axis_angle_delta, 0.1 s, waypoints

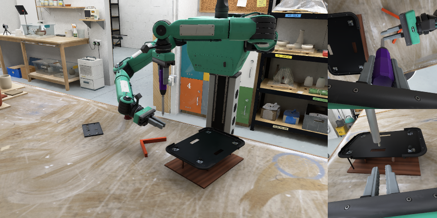R 609 -48 124, 0 97 -26, 100 0 0, 12. L 610 -39 337, -1 1 -100, -50 -86 0, 29. Base. Camera 1539 510 650, -80 -47 -38, -51 86 1

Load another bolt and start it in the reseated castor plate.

right position: 0.0 0.0 0.0; rotation: -0.67 -0.31 0.68 0.3
left position: 0.0 0.0 0.1; rotation: -0.38 0.02 0.92 0.4; gripper: 0.0
base: 0.0 0.0 0.0
